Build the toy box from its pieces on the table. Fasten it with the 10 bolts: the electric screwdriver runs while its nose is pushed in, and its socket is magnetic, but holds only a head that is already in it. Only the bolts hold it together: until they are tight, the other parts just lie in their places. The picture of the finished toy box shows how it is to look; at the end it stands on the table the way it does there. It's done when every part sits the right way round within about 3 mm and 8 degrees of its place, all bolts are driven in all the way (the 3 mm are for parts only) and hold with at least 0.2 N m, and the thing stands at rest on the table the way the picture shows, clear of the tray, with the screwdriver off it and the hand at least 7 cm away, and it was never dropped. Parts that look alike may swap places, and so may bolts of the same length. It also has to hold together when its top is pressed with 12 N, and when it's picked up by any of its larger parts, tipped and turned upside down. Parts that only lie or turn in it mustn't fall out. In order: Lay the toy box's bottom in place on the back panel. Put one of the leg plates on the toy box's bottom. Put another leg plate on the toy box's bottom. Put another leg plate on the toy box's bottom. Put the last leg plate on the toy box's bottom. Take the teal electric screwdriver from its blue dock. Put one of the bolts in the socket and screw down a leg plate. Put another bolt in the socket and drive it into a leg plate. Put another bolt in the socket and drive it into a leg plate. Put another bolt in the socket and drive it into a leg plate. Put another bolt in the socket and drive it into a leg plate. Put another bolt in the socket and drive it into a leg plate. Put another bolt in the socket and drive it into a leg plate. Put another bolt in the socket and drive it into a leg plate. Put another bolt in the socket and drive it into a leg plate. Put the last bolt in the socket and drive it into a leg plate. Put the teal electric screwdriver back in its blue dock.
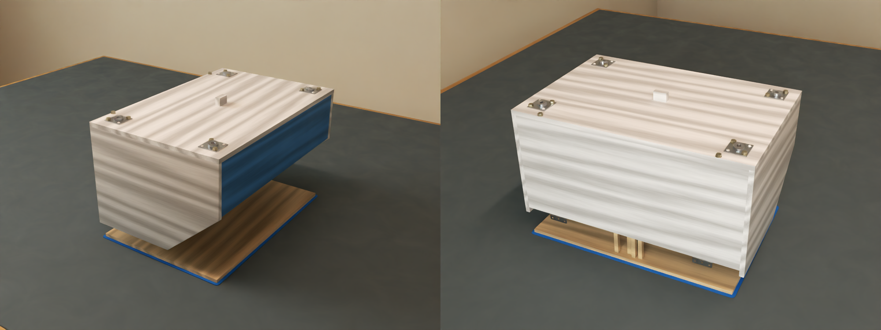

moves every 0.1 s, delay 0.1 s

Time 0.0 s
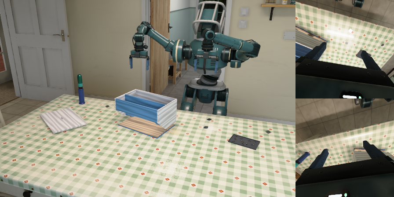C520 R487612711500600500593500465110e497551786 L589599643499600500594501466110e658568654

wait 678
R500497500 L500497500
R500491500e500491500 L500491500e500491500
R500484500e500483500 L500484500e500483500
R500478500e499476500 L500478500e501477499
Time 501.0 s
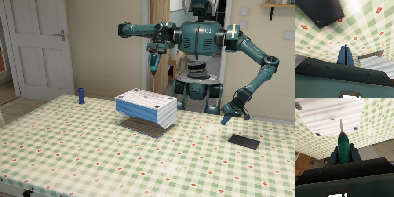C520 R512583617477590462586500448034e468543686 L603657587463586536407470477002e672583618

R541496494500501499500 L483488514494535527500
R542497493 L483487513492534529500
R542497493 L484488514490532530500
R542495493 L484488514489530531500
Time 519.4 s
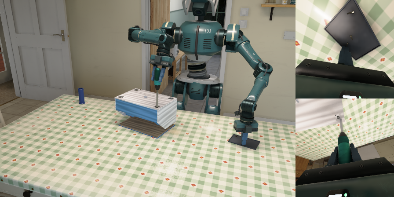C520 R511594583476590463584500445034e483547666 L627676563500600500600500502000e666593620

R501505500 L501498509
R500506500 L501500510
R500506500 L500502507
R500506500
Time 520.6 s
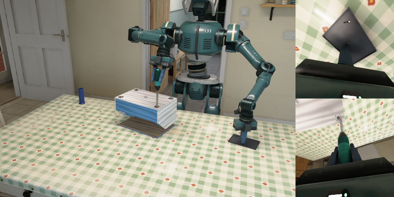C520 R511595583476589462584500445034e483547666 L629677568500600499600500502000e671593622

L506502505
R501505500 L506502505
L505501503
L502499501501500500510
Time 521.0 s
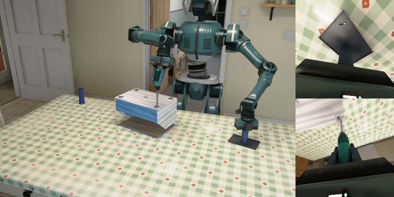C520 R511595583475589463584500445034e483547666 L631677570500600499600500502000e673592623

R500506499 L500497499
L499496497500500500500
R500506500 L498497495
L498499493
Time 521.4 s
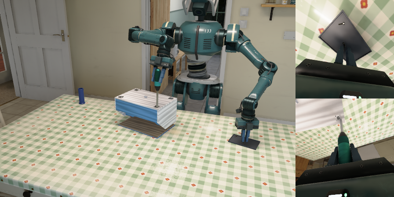C520 R511595583475589463584500445034e483547666 L631676569500600500600500502010e673592623

L497501493
R500506500 L498501494
L499500496
L500500498
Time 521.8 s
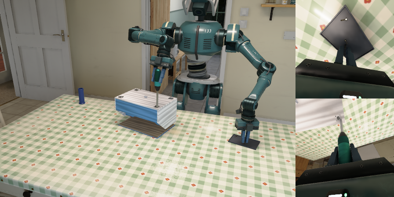C520 R511596583475589463584500445034e483547666 L631676567500600500600500502010e671592622

hold
hold
hold
hold
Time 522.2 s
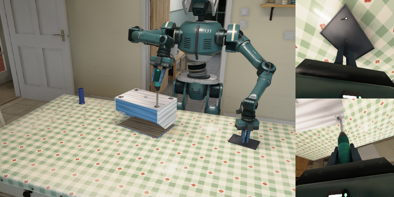C520 R511596583475589463584500445034e483547666 L630676566500600500600500502010e671592622

R500506499
hold
hold
hold
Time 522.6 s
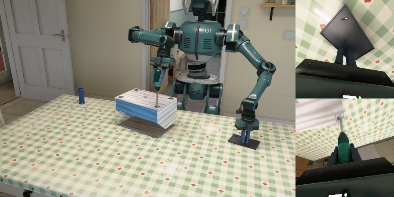C520 R511596583475590463584500445034e483548666 L630676566500600500600500502010e671592622

R500506500
hold
hold
hold
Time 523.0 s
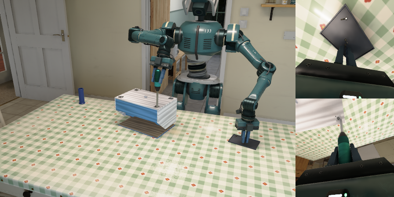C520 R511596583475589463584500445034e483548666 L630676566500600500600500502010e671592622

R500505500
hold
R500505500500501499500
hold
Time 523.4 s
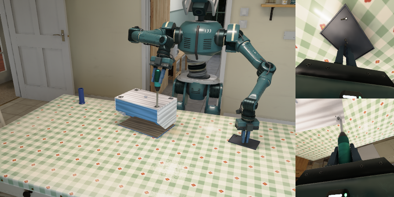C520 R511596583475589463584500445034e483548666 L630676566500600500600500502010e671592622

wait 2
R500504500
R500502500
R500500499
R500498500
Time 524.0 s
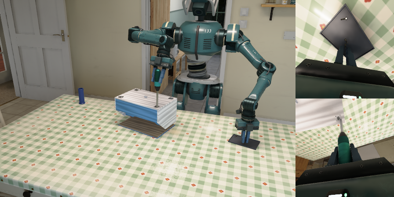C520 R511595583476589463584500445034e483547666 L630676566500600500600500502010e671592622

R500496500
R500492500
R501488500
R501488500
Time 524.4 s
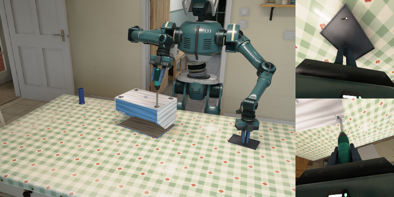C520 R511593583476590463584500445034e483546666 L630676566500600500600500502010e671592622

R500492500
R500494500
hold
hold
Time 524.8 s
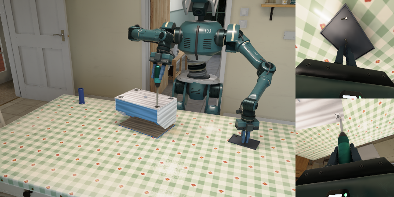C520 R511591583476590463584500445034e483545666 L630676566500600500600500502010e671592622

R500499500
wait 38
L500500500500499500500
L500500500500497500500
L500500500500494500500
L501500500500490500500
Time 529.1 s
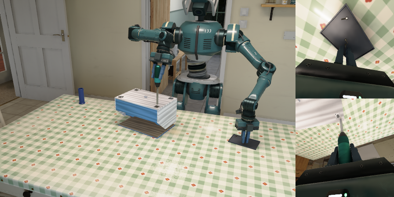C520 R511591583476590463584500445034e483545666 L630676566500600500600500505010e670592622

L502500500500489500500
L502500500500490500500
L501500500500493500500
L501500500500496500500
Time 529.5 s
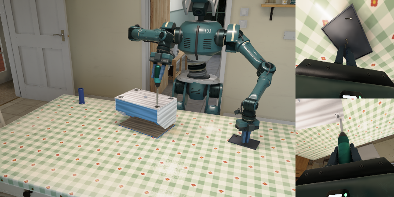C520 R511591583476590463584500445034e483545666 L631676566500600500598500519010e671592622

hold
hold
L500500500
hold
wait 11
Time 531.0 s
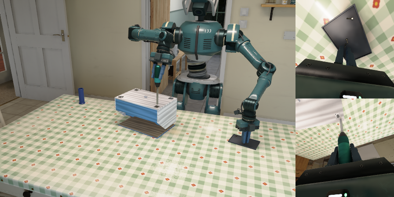C520 R511591583476590463584500445034e483545666 L631676566500600500598500522010e671592622

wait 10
L500501500
L500503499
L500505500
L500506500
L500505500
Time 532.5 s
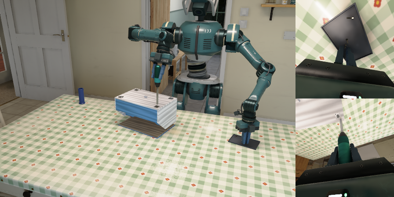C520 R511591583476590463584500445034e483545666 L631678566500600500598500522010e670593622

L499503500
L500502500
hold
hold
L501500500500500500497
